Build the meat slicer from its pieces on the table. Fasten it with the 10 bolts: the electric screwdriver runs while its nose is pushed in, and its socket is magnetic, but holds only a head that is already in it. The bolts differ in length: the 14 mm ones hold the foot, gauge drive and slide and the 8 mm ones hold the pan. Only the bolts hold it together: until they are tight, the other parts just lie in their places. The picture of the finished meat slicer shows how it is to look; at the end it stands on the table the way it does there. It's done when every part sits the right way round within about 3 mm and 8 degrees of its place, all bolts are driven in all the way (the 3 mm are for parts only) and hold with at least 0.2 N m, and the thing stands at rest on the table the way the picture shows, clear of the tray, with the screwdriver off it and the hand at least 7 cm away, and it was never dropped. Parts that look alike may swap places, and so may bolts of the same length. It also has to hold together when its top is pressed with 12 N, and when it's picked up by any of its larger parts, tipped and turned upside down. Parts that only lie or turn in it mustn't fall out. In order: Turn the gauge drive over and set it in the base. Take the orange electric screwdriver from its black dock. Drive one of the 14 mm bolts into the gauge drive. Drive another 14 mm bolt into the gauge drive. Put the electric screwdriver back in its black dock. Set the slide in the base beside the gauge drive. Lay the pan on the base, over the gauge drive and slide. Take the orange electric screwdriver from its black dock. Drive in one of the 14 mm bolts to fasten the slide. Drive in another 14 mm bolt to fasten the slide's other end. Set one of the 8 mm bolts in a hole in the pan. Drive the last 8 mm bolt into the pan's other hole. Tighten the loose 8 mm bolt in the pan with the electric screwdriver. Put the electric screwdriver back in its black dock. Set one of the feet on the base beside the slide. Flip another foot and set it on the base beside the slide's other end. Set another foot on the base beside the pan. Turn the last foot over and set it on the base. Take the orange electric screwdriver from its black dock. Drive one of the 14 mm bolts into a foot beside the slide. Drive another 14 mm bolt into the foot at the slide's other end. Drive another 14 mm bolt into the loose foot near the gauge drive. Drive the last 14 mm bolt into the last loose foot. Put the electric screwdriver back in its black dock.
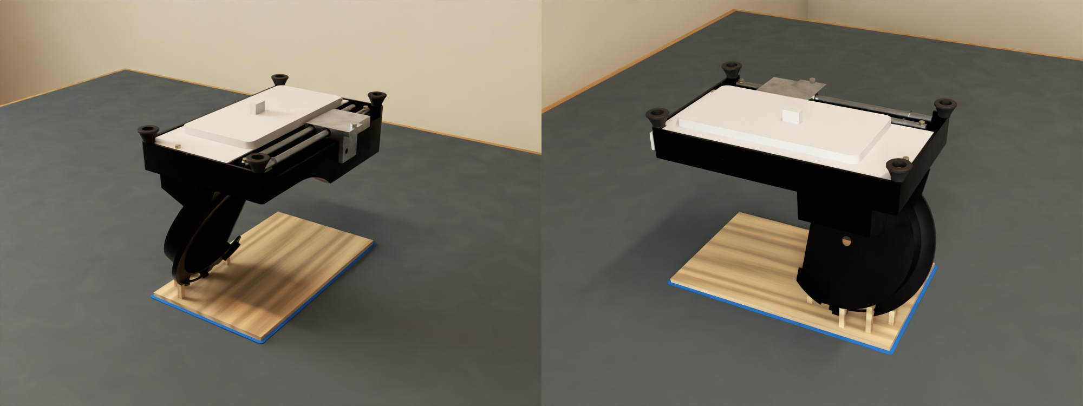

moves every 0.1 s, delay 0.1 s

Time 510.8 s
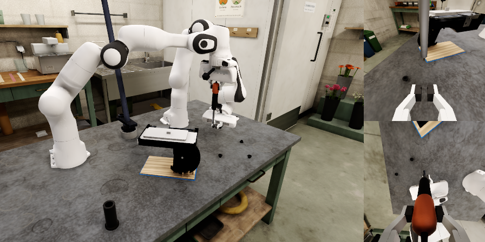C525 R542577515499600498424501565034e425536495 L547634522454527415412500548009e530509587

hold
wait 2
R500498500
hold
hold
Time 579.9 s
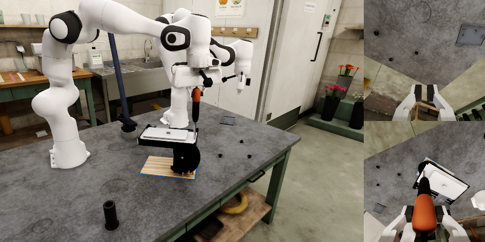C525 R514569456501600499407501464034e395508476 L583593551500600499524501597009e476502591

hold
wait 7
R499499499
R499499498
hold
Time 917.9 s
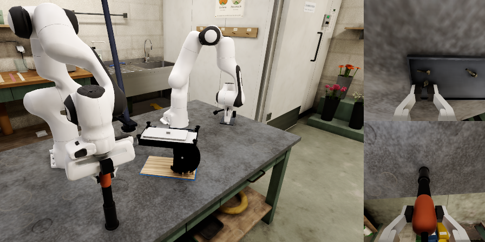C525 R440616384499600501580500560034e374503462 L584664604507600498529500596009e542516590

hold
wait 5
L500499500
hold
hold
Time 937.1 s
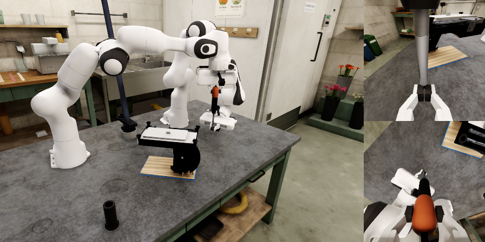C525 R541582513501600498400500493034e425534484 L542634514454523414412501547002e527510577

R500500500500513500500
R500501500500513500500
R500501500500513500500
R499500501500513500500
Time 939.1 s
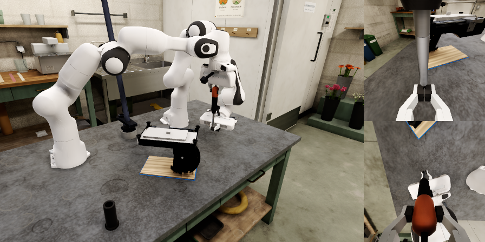C525 R542582514498600498428500570034e426535487 L542634514454523414412501547002e527510577

R499500500500494500500
R499500500
hold
R500499500
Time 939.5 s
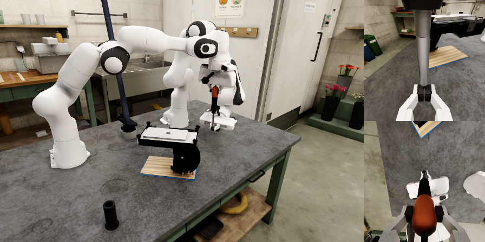C525 R541582514499600498425500566034e425535487 L542634514454523414412501547002e527510577

hold
R500499499
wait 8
R500498500
R500496501
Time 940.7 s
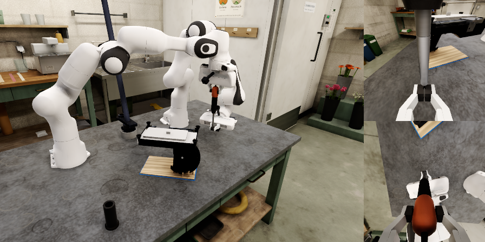C525 R541581514498600498425500566034e426535487 L542633514454522414412501547002e527510577

R500492501
R499489500
R499490500
R500492501
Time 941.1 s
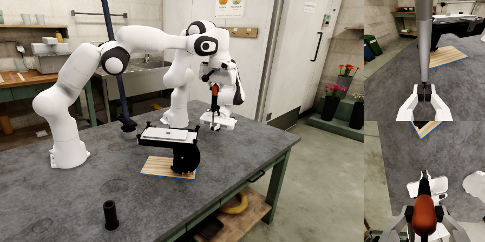C525 R541578514498600498425500566034e426535487 L542633514454522414412501547002e527510577

R500495501
hold
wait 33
R500500500
R501503499
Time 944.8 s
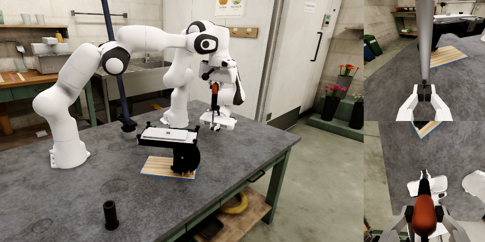C525 R541577514498600498425500566034e426536487 L542633514454522414412501547002e527510577

R501505499
R500507498
R499507499
R500505499
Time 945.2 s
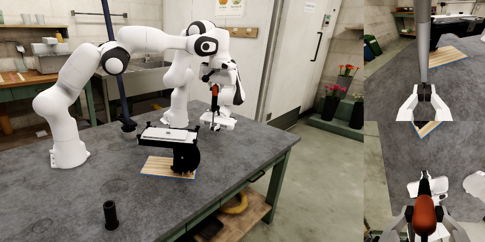C525 R541580514498600498425500566034e426535487 L542633514454522414412501547002e527510577

R500502500
R500501500
R500500500
R501500499
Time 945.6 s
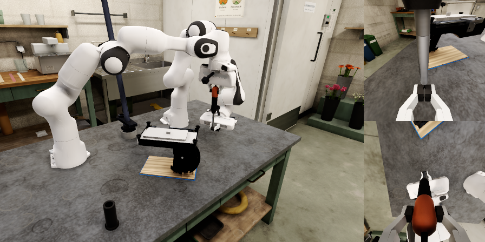C525 R541581514498600498425500566034e426535487 L542633514454522414412501547002e527510577

hold
R500500501
R499499501
R498499501
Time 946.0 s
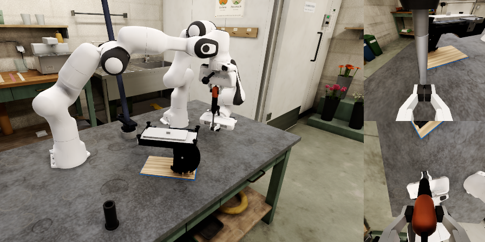C525 R541582514498600498425500566034e426535487 L542634514454523414412501547002e527510577

R498499499
R499499498
hold
R501500500
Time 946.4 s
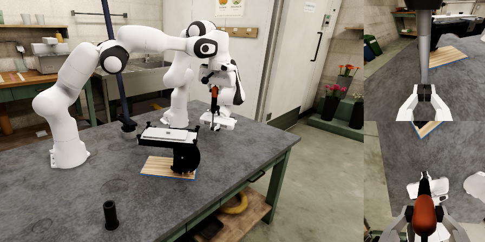C525 R541582513499600498425500566034e425534486 L542633514454522414412501547002e527510577

hold
hold
hold
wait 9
R500499499500496500500
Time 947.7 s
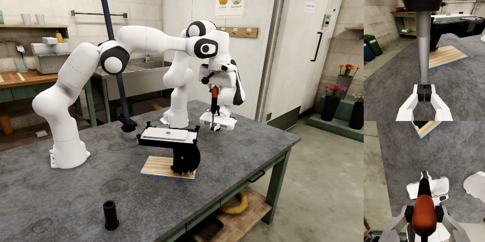C525 R541582514498600498425500566034e425535486 L542634514454523414412501547002e527510577

R500500499500490500500
R500500499500487500500
R500500500499487500500
R500500500499487500500
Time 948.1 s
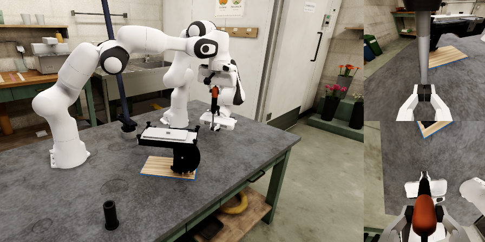C525 R541582513499600498415500552034e425534486 L542634514454523414412501547002e527510577

R500500500500487500500
R501500500500487500500
R501500501500486500500
R500501501500486500500
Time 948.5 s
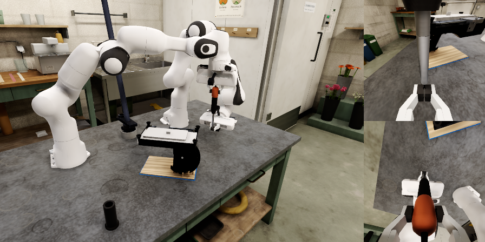C525 R541582513499600497406500534034e426535485 L542634514454523414412501547002e527510577

R500500499500487500500
R501500499500487500500
R501500499500487500500
R500499500500487500500
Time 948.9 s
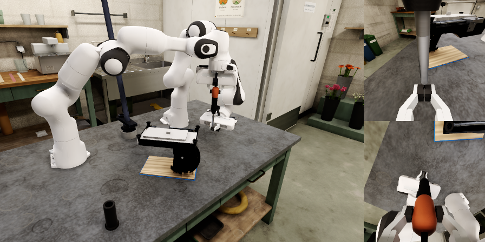C525 R541582513499600498401500514034e426535485 L542634514454523414412501547002e527510577

R500499500500487499500
R501500500500487500500
R501499500500487500500
R501500500500487500500
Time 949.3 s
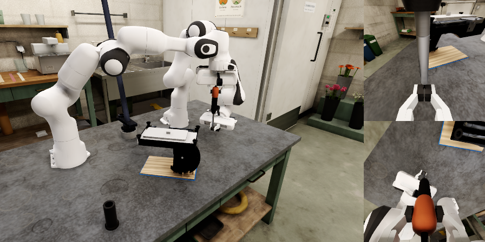C525 R542582513500600498400499494034e426535484 L542634514454523414412501547002e527510577

R501500500500486499500
R501500500500487500500
R500499500500487500500
R500499500500487499500
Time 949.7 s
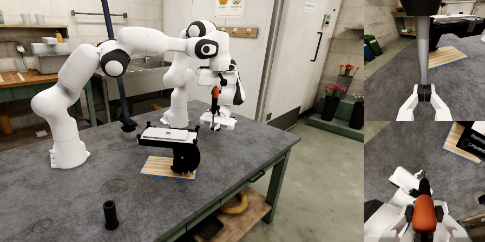C525 R542582513500600498403499474034e426535484 L542633514454523414412501547001e527510577

R500499500500487499500
R500499500500487500500
R500499500500487500500
R499500499500494500500
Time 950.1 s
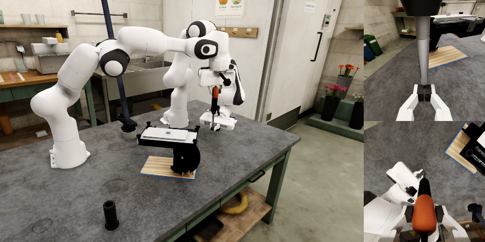C525 R542582513501600498411500455034e426535483 L542633514454522414412501547002e527510577

R499500499500503500500
R500500500500508500500
R500499500500508500500
R500499500500505500500
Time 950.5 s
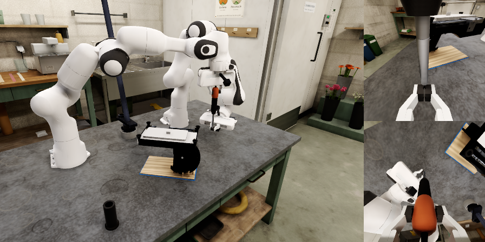C525 R541582513501600498407500462034e425534483 L542634514454523414412501548002e527510577

hold
R500499500
R500498500
R500497500
hold
hold
R500498500
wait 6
R500500500
R500501500
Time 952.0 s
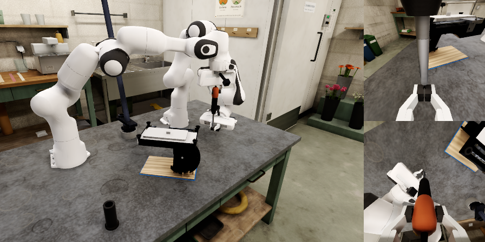C525 R542582513501600498407500464034e425534483 L542633514454522414412501547002e527510577

R500501500
L500500500500500500514
L500500500500500500508
hold
